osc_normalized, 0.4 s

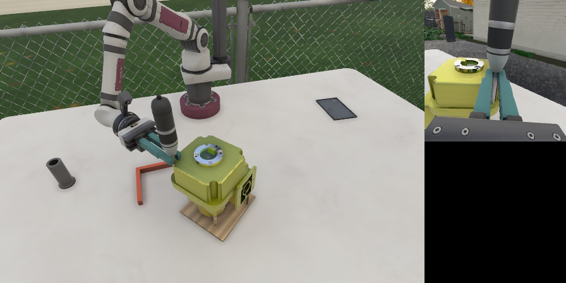R 491 -140 208, 80 59 -4, 59 -80 1, 9. Camera 866 -125 561, -74 15 -65, 22 97 -4

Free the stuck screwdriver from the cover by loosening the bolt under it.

[-0.050, -0.006, 0.000, 0.008, 0.007, 0.025, 0.99]
